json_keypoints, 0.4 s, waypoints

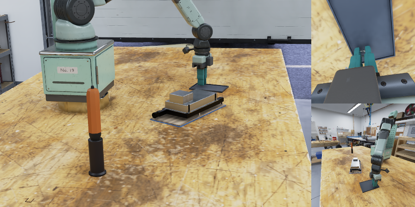R 429 328 21, 0 0 -100, -34 -94 0, 11. Camera 637 -1728 570, -19 94 -30, 98 19 -2
{"arm": {"points": [429.1, 327.6, 140.7, 434.4, 342.4, 20.8, 423.9, 313.4, 20.7]}}

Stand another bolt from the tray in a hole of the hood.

{"arm": {"points": [428.9, 327.9, 137.3, 434.1, 341.2, 17.3, 424.2, 314.5, 17.3]}}
